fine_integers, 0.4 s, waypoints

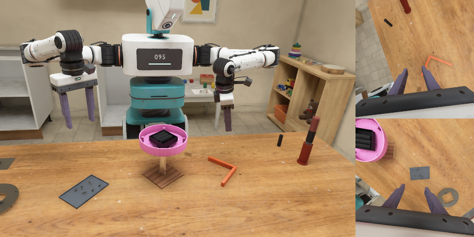R 469 -301 268, 0 0 -100, 59 -81 0, 68. L 393 260 191, -14 24 -96, 96 -22 -19, 48. Base. Camera 1258 -123 655, -88 17 -44, 17 98 4
46892,-30062,26845,-29852,-9695,33,6830,39256,26010,19071,-22567,-17558,-594,4834,0,0,0

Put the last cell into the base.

46907,-30070,26819,-29862,-9698,39,6830,35525,41388,14471,-17549,-20574,-2205,4834,-2,0,-2
